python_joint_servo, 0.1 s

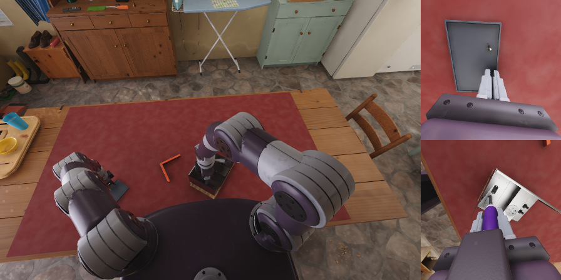R joints -30 9 84 66 0 21 -63, 331 -31 971, 0 0 -100, 100 4 0, 31. L joints 40 97 7 49 -8 27 -81, 400 494 781, -5 4 -100, 74 68 -1, 6. Torso joints 899. Base. Camera 12 -6 1762, 53 -7 -84, -13 -99 0
right.servo_j([-0.527, 0.162, 1.468, 1.144, 0.000, 0.368, -1.092])
right.gripper.move(0.031)
left.servo_j([0.702, 1.696, 0.122, 0.852, -0.139, 0.478, -1.406])
left.gripper.move(0.006)
torso.move(0.899)
base.move(0.000, 0.000, 0.000)

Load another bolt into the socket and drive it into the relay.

right.servo_j([-0.527, 0.160, 1.468, 1.145, 0.000, 0.369, -1.092])
right.gripper.move(0.021)
left.servo_j([0.707, 1.669, 0.145, 0.887, -0.149, 0.449, -1.401])
left.gripper.move(0.007)
